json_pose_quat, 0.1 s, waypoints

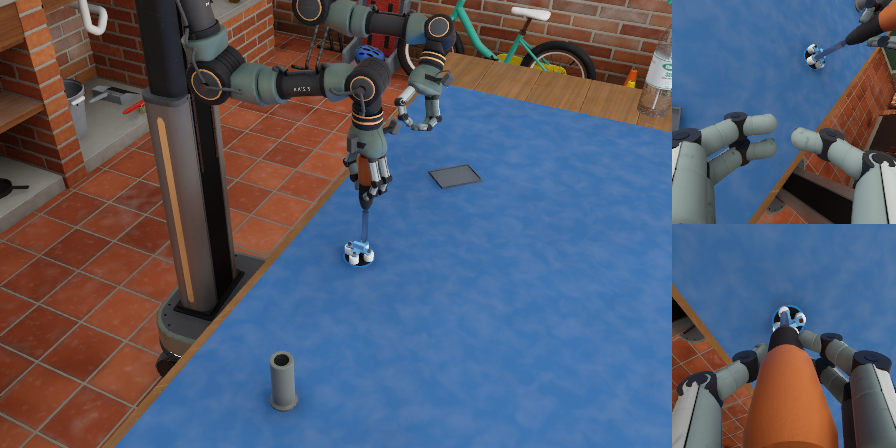R 443 -223 167, 2 -1 -100, 87 -50 2, 21, tips 0 -20 145, 12 20 146, -12 17 146. L 473 41 172, -5 -68 -74, -66 -53 53, 11, tips 0 15 129, 12 -14 131, -12 -13 131. Base. Camera 752 -1278 924, -26 75 -61, 94 34 1
{"right": {"position": [0.443, -0.223, 0.167], "rotation": [0.008, 0.866, 0.500, 0.005], "gripper": 0.021, "thumb": [0.000, -0.020, 0.145], "index": [0.012, 0.020, 0.146], "middle": [-0.012, 0.017, 0.146]}, "left": {"position": [0.473, 0.041, 0.172], "rotation": [0.348, 0.867, -0.340, 0.106], "gripper": 0.011, "thumb": [0.000, 0.015, 0.129], "index": [0.012, -0.014, 0.131], "middle": [-0.012, -0.013, 0.131]}, "base": [0.000, 0.000, 0.000]}

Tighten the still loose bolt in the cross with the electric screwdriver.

{"right": {"position": [0.443, -0.224, 0.159], "rotation": [0.001, 0.867, 0.498, 0.006], "gripper": 0.006, "thumb": [0.000, 0.004, 0.134], "index": [0.012, -0.001, 0.137], "middle": [-0.012, 0.002, 0.141]}, "left": {"position": [0.474, 0.041, 0.172], "middle": [-0.012, -0.013, 0.130]}, "base": [0.000, -0.001, 0.000]}
